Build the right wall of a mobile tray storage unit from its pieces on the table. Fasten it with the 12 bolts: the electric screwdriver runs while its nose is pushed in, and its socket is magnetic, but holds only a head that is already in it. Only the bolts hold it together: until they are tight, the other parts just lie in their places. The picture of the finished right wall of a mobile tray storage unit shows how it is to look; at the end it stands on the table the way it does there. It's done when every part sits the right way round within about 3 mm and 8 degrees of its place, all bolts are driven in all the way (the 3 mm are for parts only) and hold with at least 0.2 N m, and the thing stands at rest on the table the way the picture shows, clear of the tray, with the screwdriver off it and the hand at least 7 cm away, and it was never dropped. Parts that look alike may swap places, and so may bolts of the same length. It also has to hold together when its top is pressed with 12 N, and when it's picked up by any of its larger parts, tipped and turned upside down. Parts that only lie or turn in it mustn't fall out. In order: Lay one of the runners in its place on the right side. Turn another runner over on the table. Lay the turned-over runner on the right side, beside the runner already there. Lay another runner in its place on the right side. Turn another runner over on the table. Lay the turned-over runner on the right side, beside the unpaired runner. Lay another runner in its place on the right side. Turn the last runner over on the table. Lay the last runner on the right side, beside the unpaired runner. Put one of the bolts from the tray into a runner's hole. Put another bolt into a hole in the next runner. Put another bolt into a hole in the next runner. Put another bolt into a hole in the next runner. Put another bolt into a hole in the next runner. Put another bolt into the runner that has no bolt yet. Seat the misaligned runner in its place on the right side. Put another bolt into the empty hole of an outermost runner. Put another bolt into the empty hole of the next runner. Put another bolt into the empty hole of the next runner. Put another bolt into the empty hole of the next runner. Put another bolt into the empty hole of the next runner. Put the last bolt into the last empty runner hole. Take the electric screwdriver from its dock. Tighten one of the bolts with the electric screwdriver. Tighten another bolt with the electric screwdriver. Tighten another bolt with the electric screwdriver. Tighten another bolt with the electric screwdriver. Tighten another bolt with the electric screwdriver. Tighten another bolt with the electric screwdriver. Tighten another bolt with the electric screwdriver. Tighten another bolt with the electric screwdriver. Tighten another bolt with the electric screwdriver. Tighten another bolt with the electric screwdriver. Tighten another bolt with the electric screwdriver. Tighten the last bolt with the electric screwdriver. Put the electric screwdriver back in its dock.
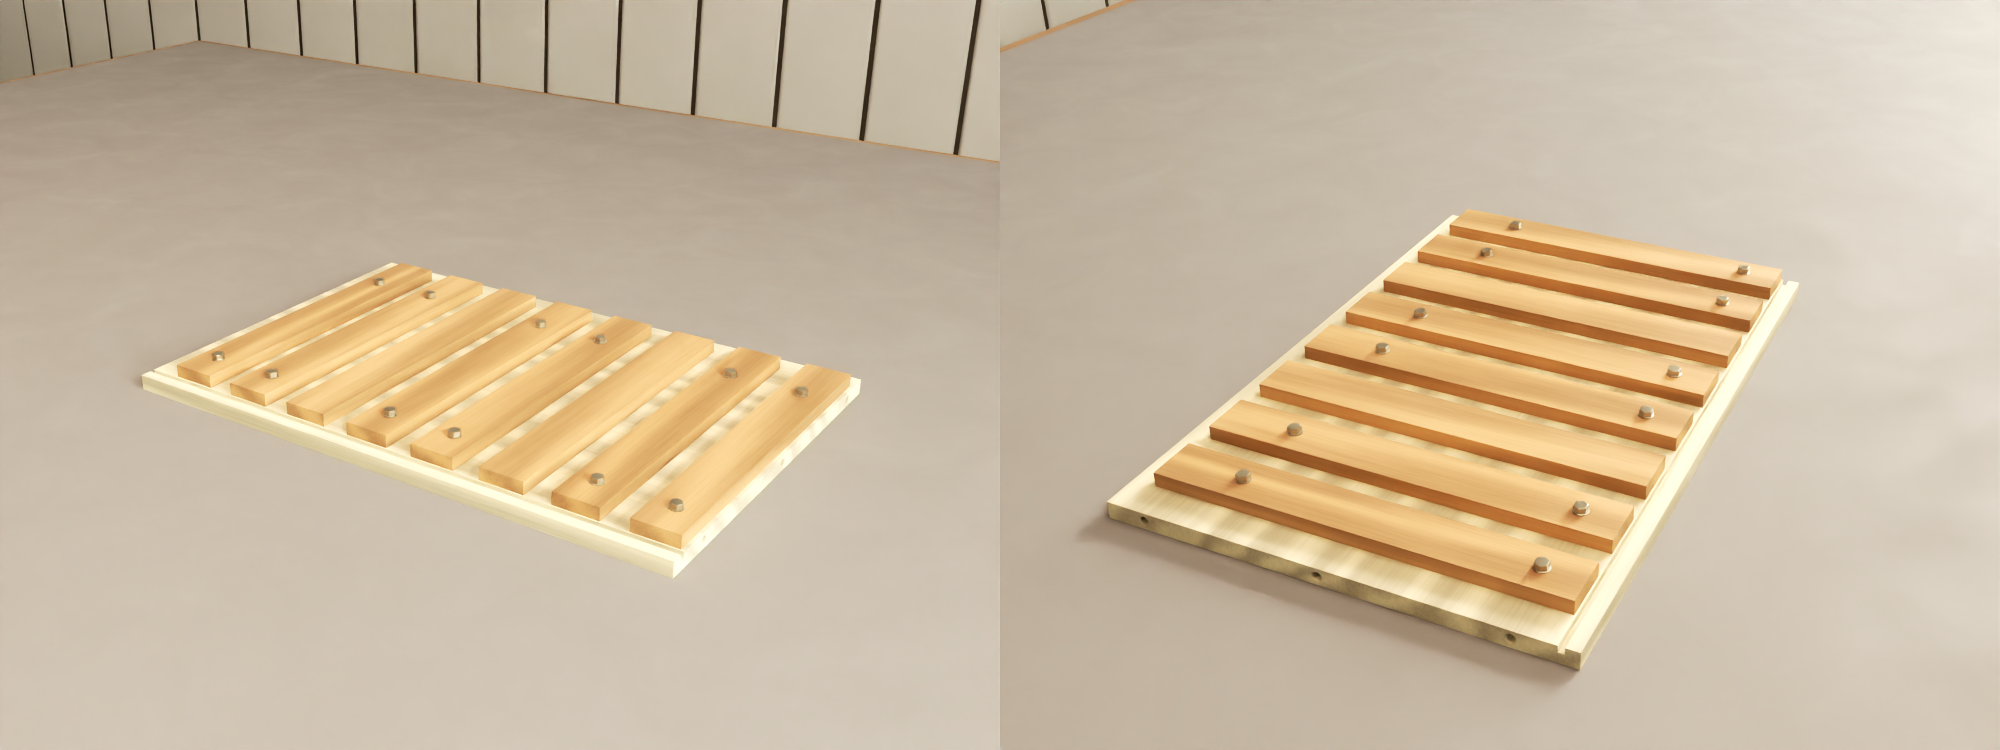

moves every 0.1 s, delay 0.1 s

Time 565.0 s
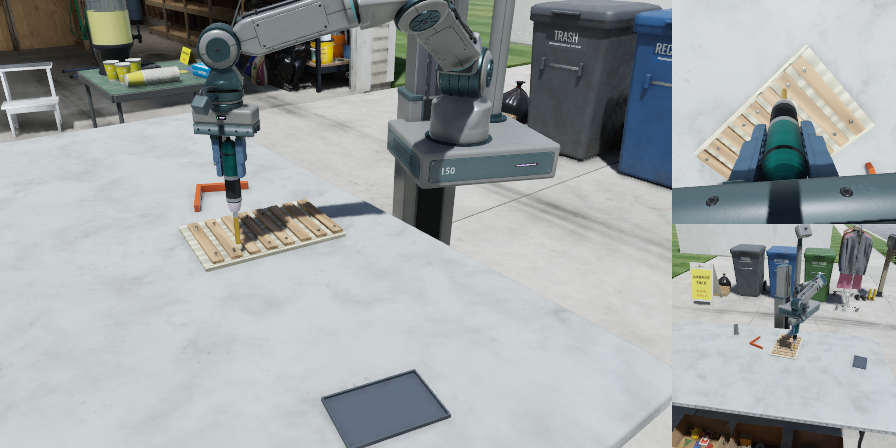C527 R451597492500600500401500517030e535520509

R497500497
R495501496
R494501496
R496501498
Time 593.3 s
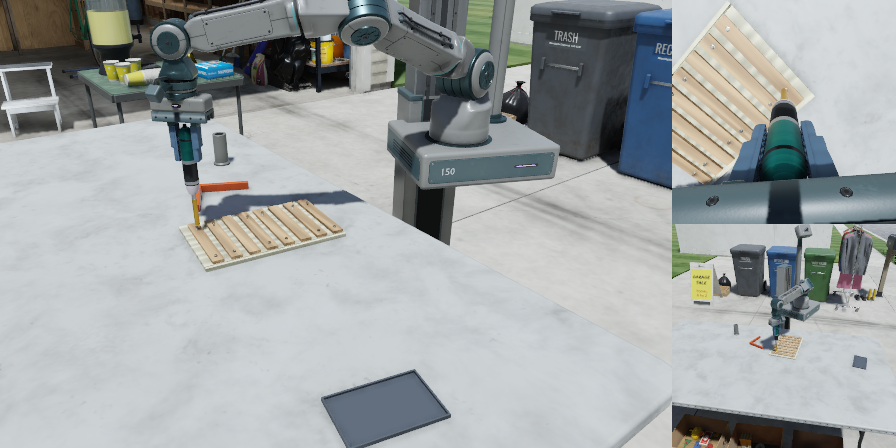C527 R425598515500600500401500517030e511528523

R500504500
R500505499
R501505500
R500508500
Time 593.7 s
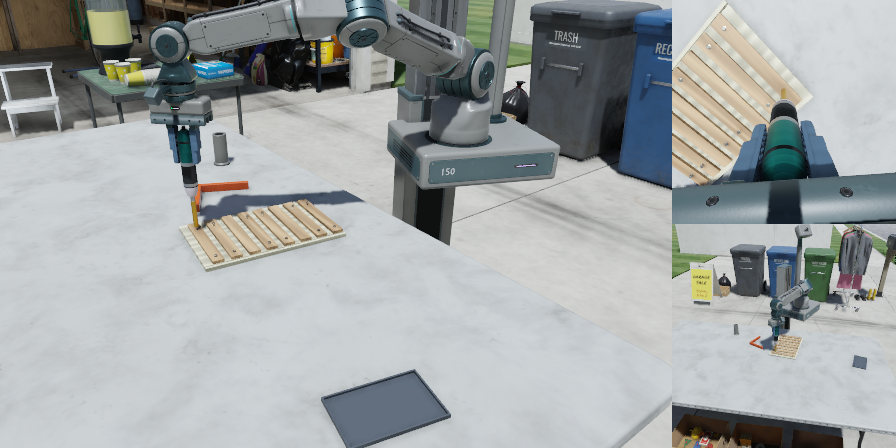C527 R424599515500600500401500517030e511529523

R500507500
hold
hold
R501504500
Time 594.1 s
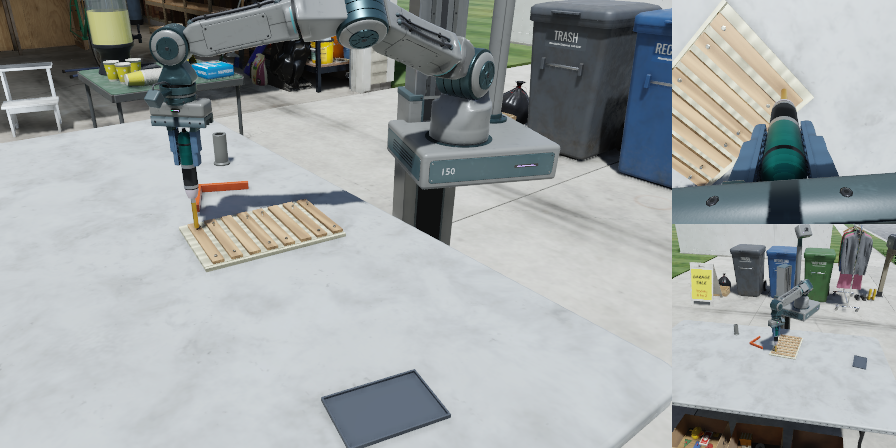C527 R424600515500600500401500517030e511529523

hold
R500505500
hold
hold
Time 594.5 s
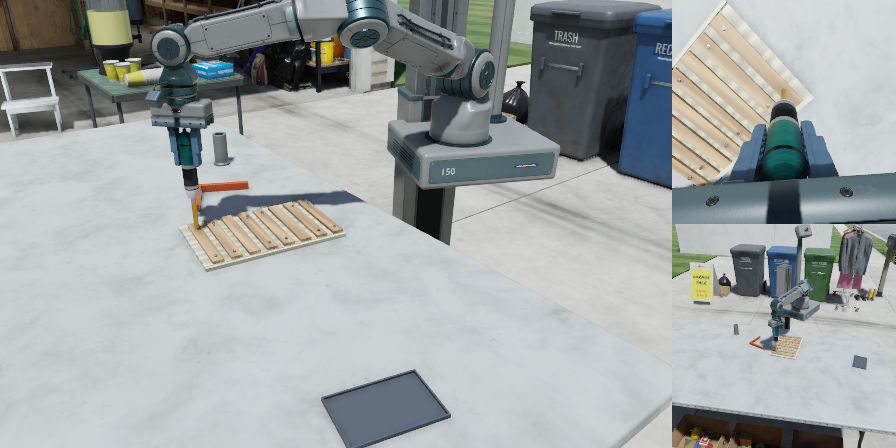C527 R425600515500600500401499517030e511529523

hold
R499504500
hold
hold
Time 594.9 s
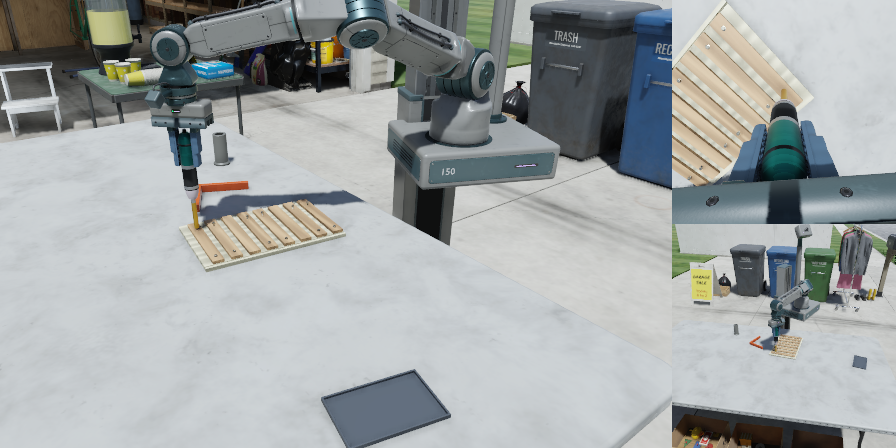C527 R424600515500600500401500517030e511530523

R500505500
hold
hold
hold
